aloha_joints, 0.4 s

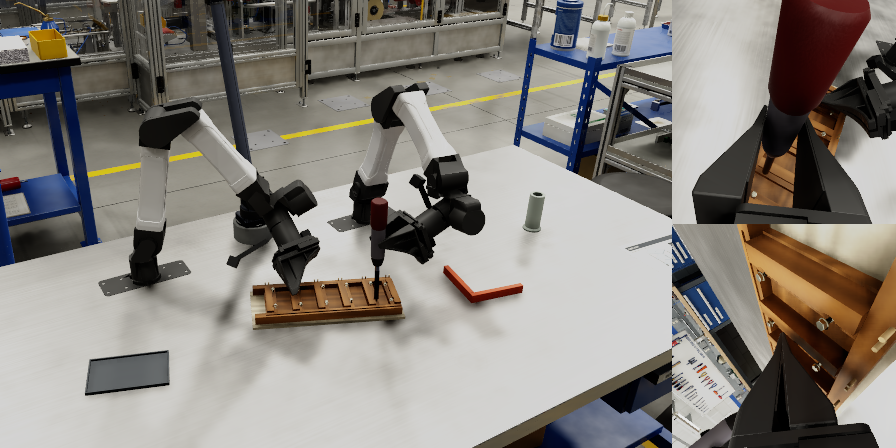R joints 65 9 133 3 135 -35, 326 -61 44, 82 6 -58, -58 12 -81, 0. L joints 6 22 100 47 23 102, 425 85 177, -2 -92 -38, -100 3 -1, 29. Camera 1417 -640 873, -75 47 -48, 52 85 2
[0.109, 0.377, 1.743, 0.821, 0.403, 1.778, 0.39, 1.130, 0.158, 2.324, 0.052, 2.364, -0.615, 0.00]

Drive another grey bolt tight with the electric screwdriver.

[0.109, 0.377, 1.742, 0.822, 0.403, 1.778, 0.26, 1.130, 0.158, 2.324, 0.052, 2.364, -0.615, 0.00]
